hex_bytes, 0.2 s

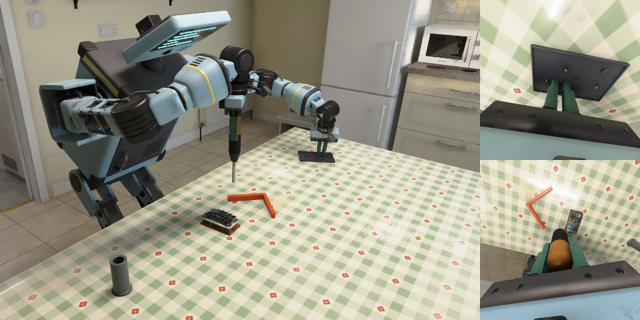R -4 393 1046, 0 100 0, -10 0 -99, 34. L 366 650 1530, 3 97 25, -99 0 10, 9. Base. Camera 1429, 1 41 91, 100 -3 0

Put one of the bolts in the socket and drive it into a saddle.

800800800800800800FFF7FA804818800800800E9A800800800
